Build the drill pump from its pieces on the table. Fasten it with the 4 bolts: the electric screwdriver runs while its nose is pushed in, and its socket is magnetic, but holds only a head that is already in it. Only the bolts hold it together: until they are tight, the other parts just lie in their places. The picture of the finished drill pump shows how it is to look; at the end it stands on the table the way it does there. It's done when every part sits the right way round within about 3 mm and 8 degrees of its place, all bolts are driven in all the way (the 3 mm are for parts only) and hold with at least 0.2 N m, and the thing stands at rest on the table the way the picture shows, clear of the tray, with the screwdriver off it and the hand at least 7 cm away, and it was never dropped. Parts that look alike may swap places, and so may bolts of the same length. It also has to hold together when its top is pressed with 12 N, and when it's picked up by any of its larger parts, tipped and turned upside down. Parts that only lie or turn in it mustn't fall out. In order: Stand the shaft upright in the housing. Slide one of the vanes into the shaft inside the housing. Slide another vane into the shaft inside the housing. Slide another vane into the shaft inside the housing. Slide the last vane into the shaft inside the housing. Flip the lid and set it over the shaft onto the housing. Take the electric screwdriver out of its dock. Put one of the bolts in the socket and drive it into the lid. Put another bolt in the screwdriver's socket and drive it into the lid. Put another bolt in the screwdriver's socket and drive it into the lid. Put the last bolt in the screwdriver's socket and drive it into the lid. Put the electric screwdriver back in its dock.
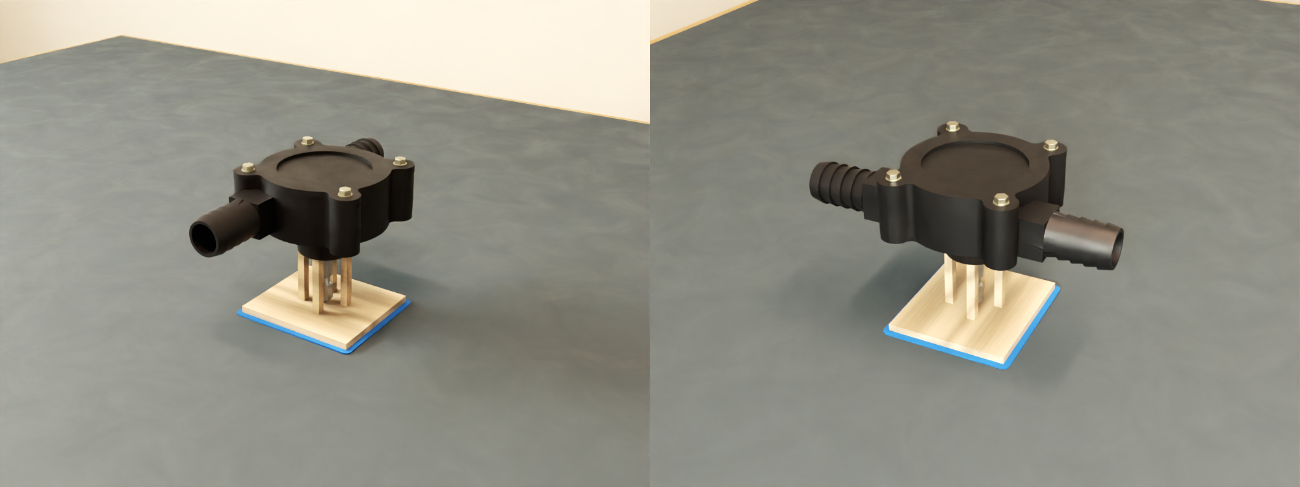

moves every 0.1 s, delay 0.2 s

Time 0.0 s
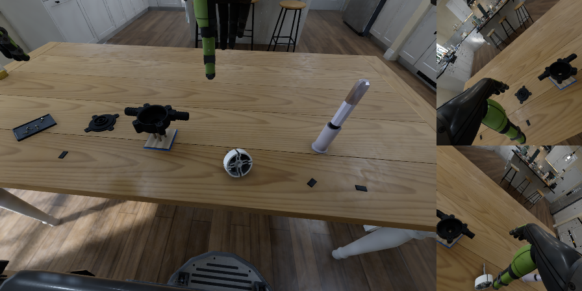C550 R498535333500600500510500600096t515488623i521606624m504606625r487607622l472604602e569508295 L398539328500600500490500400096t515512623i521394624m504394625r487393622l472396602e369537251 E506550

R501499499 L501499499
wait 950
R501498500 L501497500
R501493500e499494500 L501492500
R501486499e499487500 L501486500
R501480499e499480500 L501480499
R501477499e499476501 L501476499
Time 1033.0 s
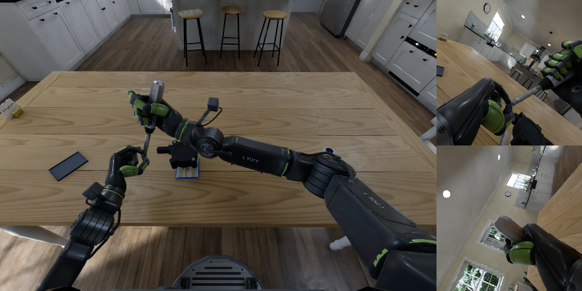C550 R445563334416458466462501592000t534566601i520541566m505539566r491534562l478533559e565593304 L446607332565524572571516431000t517459605i519446607m507455563r489457556l478458551e406617211 E500550

Rt499503498
hold
hold
hold
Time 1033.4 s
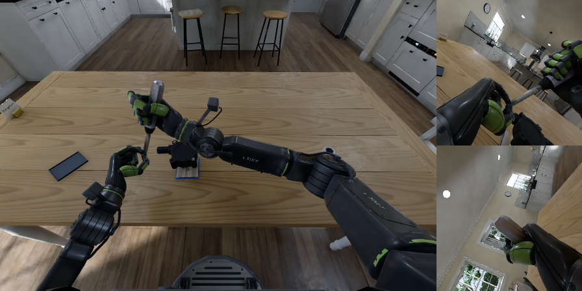C550 R445563334416458466462501592000t534565602i520541566m505539566r491534562l478533559e565593304 L446607332565524572571516431000t517459605i519446607m507455563r489457556l478458551e406617211 E500550

hold
hold
Li504518486
Lt502491495i502510494
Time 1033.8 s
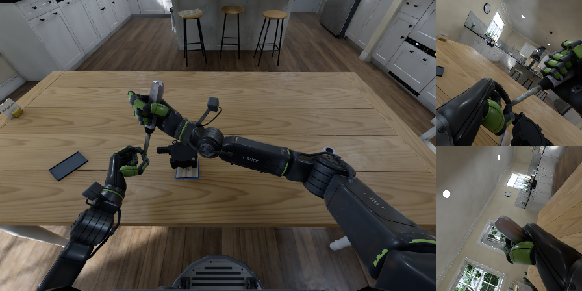C550 R445563334416458466462501592000t534565602i520541566m505539566r491534562l478533559e565593304 L446607332565524572571516431000t517459605i519446607m507455563r489457556l478458551e406617211 E500550

Lt500500501i500501500
Lt500502500i500498500
Lt500504500i499496500
Lt500507500i499493499m500501503r500501502l500501501
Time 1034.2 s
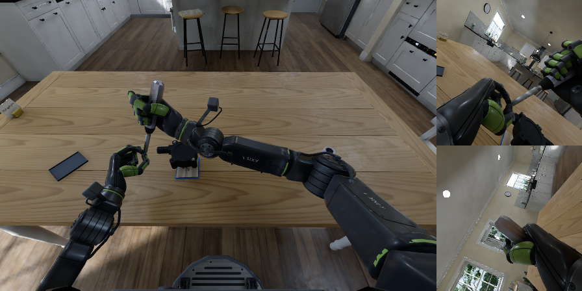C550 R445563334416458466462501593000t534565602i520541566m505539566r491534562l478533559e565593304 L446607332565524572571516431000t517459606i519445608m507455563r489457556l478458551e406617211 E500550

Lt500508500i499494499m500501506r501503503l500500503
Lt500506501i499496500r500502506l500501503
Lt501502501i500499501m499500506r500501504l501503504
L500501499i500501501m499500506r500500503l501502505
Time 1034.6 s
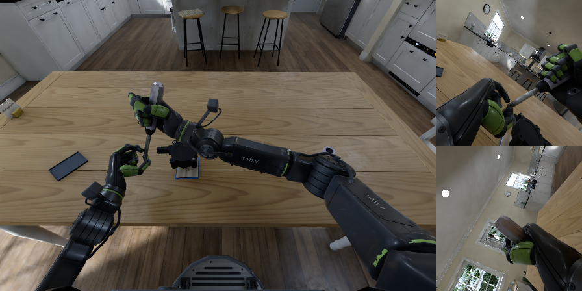C550 R445565334416458466462502592000t534565602i520541566m505539566r491534562l478533559e565593304 L446606332565524572571517431004t517467606i518438607m507457567r490460558l478459553e406617212 E500550

Rl500508491 Lt500499500r500500502
Lr500500502
Lr500500502l500500502
L498503496r500500502e494495496
